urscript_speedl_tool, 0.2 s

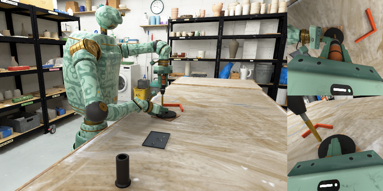R 136 340 1084, 81 29 51, 53 0 -85, 0. L 117 198 1121, 0 100 0, 82 0 57, 32. Base. Camera 385, 0 23 97, 100 0 0

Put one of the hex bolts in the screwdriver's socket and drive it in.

speedl(in_tool([0.000, 0.000, 0.000, 0.00, 0.00, 0.00]), a=5) # right
rq_move(255) # right
speedl(in_tool([-0.001, 0.001, 0.006, 0.00, 0.00, 0.00]), a=5) # left
rq_move(204) # left
set_base([0.000, 0.000, 0.00])
